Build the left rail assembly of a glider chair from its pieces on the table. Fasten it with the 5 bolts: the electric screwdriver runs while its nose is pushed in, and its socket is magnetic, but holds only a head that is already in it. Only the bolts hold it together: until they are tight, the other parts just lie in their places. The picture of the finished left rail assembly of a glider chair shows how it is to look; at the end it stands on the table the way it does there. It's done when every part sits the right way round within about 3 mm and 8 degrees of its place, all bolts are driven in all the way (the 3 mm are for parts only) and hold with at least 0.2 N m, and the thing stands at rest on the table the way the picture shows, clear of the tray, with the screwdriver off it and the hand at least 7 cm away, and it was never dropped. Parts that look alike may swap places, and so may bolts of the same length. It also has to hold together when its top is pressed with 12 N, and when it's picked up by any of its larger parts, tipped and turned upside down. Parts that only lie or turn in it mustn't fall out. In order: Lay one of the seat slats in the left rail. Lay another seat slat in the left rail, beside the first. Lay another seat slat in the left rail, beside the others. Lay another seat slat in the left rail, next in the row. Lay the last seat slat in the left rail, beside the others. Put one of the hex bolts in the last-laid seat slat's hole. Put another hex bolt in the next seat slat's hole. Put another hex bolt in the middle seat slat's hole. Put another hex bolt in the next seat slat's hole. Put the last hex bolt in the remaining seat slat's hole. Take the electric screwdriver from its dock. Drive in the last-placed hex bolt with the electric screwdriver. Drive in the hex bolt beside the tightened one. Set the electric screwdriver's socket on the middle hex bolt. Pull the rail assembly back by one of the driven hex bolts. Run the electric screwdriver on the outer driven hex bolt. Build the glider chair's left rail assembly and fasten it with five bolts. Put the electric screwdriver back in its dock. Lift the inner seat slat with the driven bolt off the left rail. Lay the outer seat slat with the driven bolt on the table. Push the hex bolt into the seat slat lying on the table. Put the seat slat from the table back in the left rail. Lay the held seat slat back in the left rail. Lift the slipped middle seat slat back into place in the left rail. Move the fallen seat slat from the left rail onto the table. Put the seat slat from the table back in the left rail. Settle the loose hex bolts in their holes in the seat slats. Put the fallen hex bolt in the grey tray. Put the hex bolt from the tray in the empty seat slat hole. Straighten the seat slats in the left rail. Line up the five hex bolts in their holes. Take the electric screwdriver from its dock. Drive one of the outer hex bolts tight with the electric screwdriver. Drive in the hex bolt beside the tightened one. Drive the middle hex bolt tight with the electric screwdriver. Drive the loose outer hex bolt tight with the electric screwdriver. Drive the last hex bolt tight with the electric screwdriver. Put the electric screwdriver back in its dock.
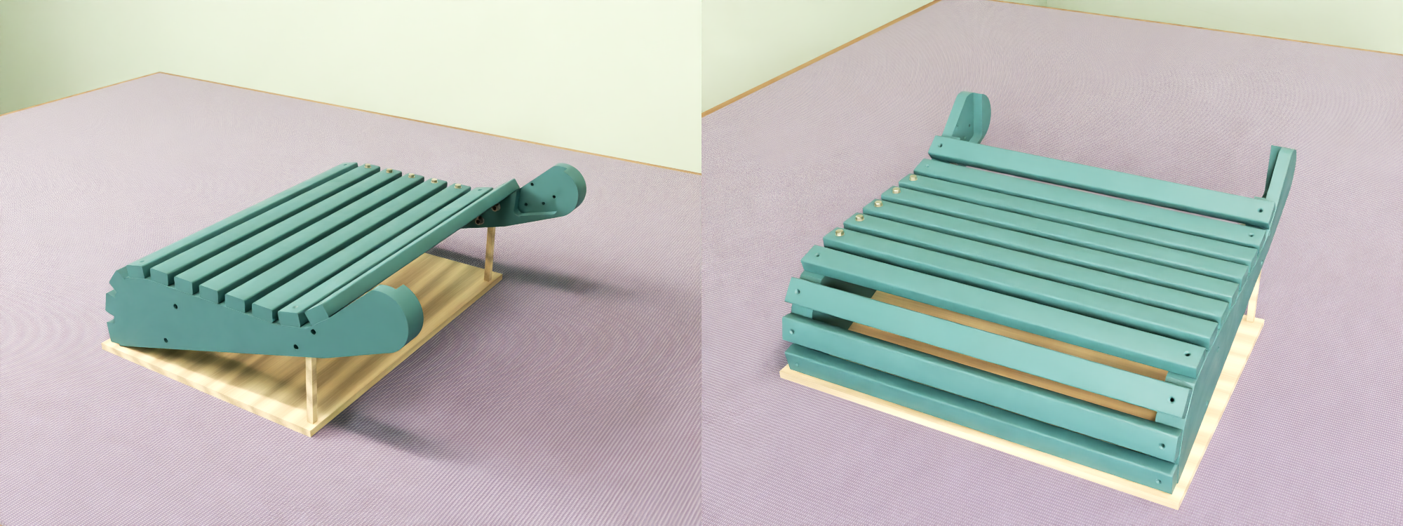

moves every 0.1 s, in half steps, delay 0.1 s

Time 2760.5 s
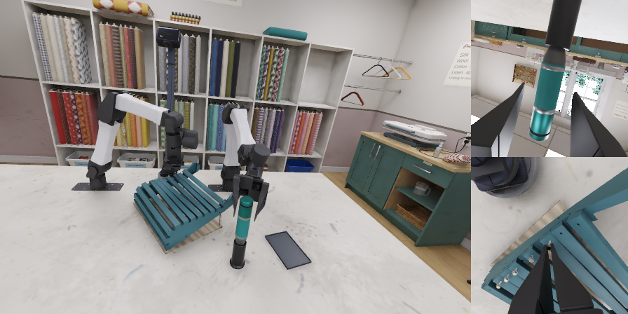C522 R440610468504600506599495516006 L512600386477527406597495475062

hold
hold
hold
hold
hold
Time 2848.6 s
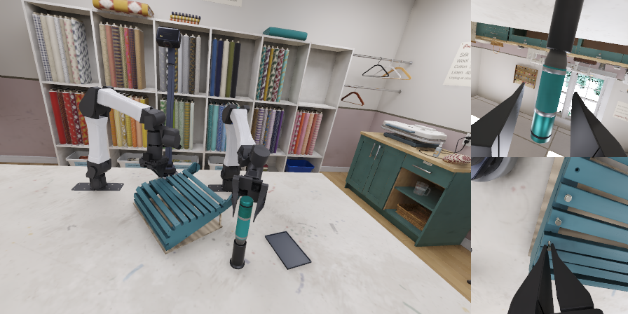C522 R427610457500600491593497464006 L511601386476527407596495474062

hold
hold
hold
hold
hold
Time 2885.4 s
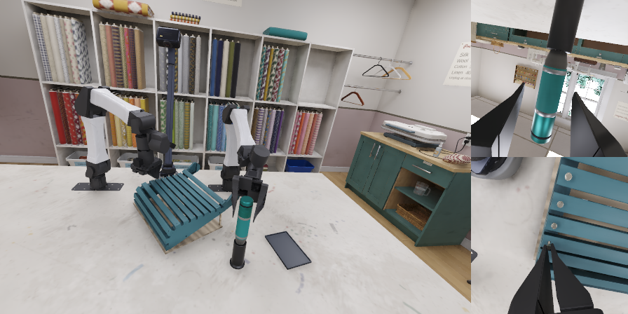C522 R424610455506600507591498459006 L511601386476527407596495474062

R502502501500498500500
R502510501501500502500
R502516501503500505500
R502518501504500507500
R502520501
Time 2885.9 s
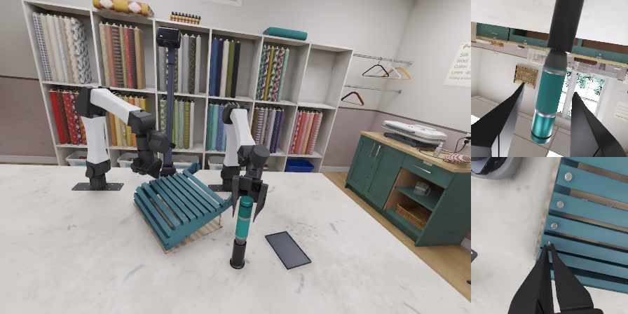C522 R424610455506600507591498459006 L511601386476527407596495474062

hold
hold
hold
hold
hold
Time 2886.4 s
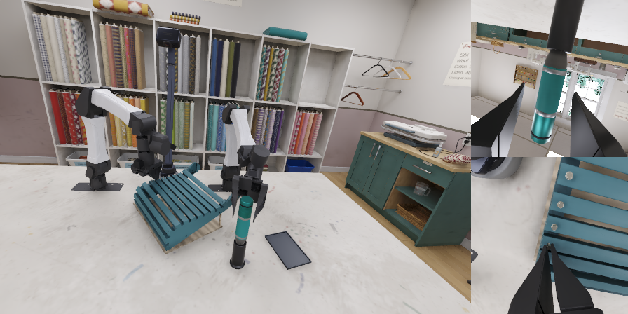C522 R424612454504600507591499459006 L511601386476527407596495474062

hold
hold
hold
hold
hold
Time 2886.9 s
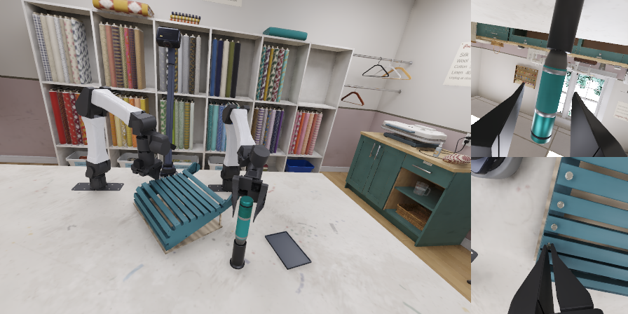C522 R424612454504600507591499459006 L511601386476527407596495474062

hold
hold
hold
hold
hold
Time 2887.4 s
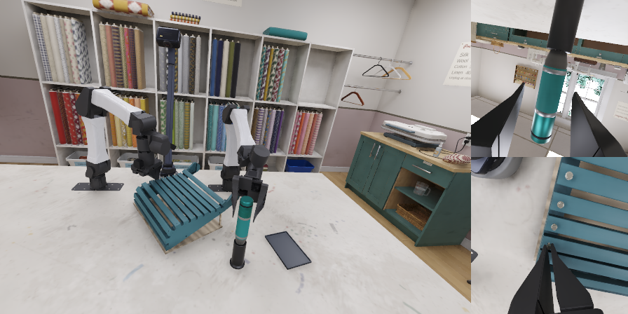C522 R424612454504600507591499459006 L511601386476527407596495474062

hold
hold
hold
hold
hold
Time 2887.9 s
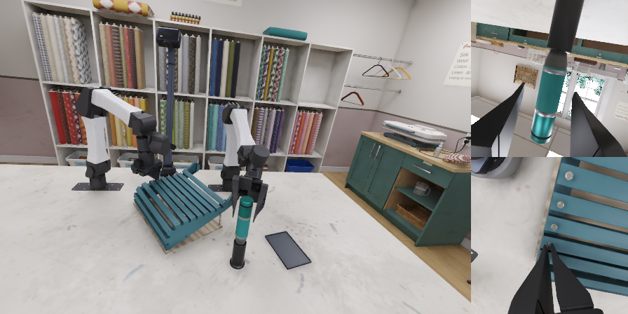C522 R424612454504600507591499459006 L511601386476527407596495474062

hold
hold
hold
hold
hold
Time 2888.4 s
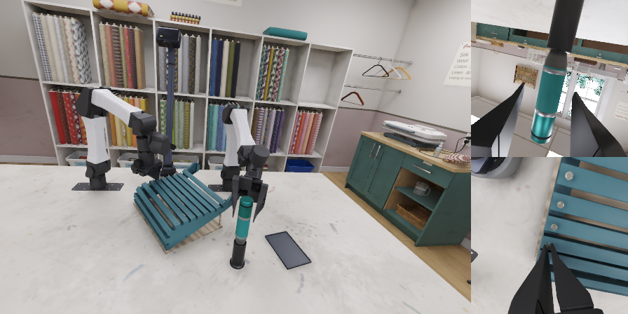C522 R424612454504600507591499459006 L511601386476527407596495474062

hold
hold
R504510501503500505515
R504506501501500502506
R504500501500500500500
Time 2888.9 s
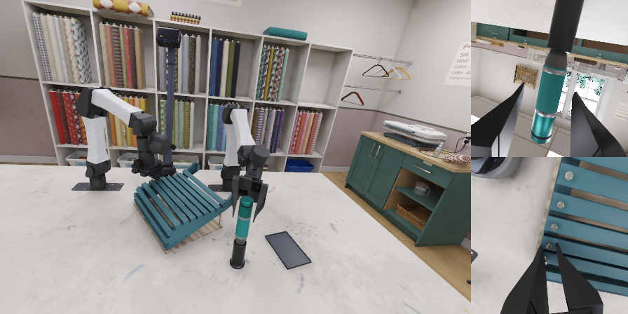C522 R424612454503600507591500459016 L511601386476527407596495474062

R504492501499500498500
hold
R502482501498500493500
R502468501495500488500
R502450501493500481500
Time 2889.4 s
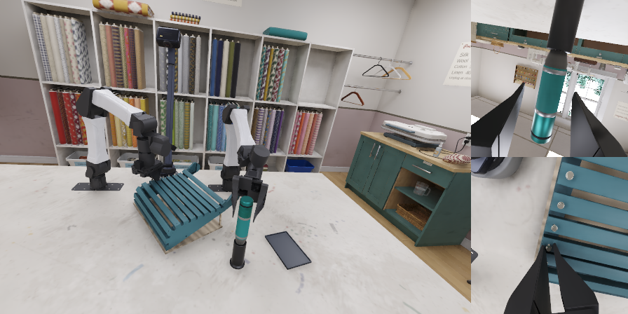C522 R424612454503600508591501459012 L511601386476527407596495474062

R499432502490500472500
R499432502490500472500
R499446502
hold
hold
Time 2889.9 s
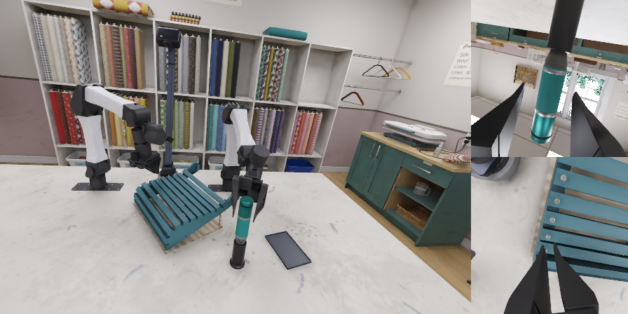C522 R424604454515599503590488459012 L511601386476527407596495474062

hold
hold
hold
hold
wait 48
R497494497497498497504
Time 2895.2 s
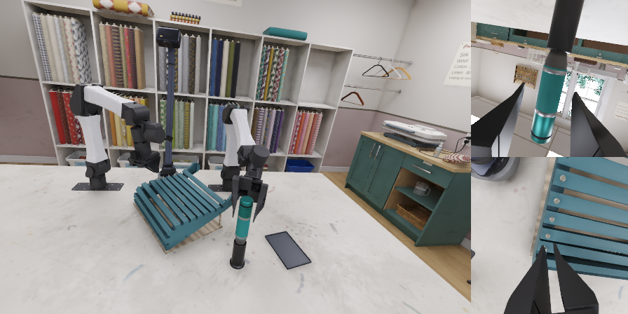C522 R424604454515599503590487459012 L511601386476527407596495474062

R486494490495496496500
R477496481493492496500
R468498474491490495500
R465512471494488500500
R472532475497490510500
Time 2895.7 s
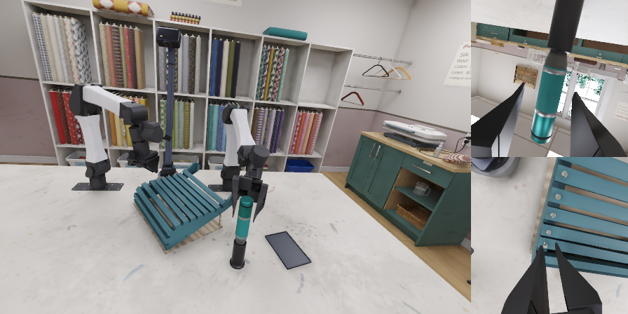C522 R422603453516599502591486460016 L511601386476527407596495474062

R484542483502490515500
R493544490504492516500
R496542493
R496532493503498511500
hold
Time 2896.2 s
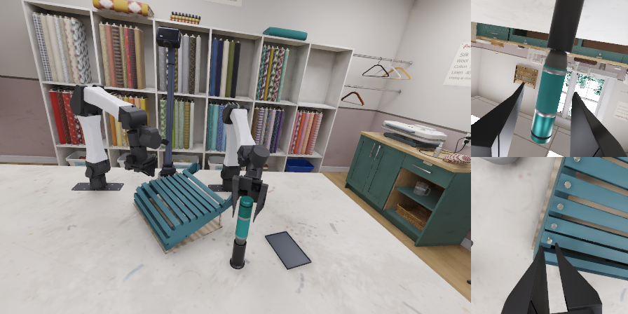C522 R420607451510599503593492464016 L511601386476527407596495474062

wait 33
R500508494499502504500
R502502492498506501500
R502500492
hold
R502500492498506501500
hold
hold
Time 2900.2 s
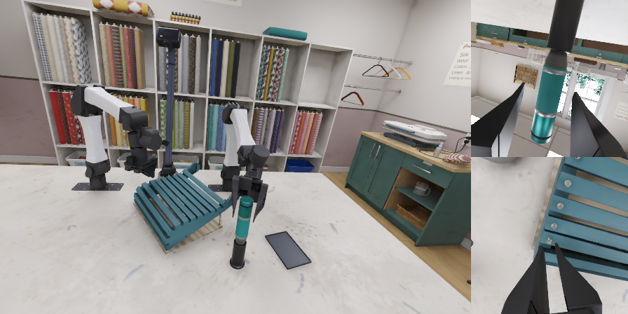C522 R420608450510599503592492463016 L511601386476527407596495474062

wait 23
R501506496499502502500
R503514497503500505500
R504520499504500507500
R504526499505500510500
R502528499505500510500
R502524499505500510500
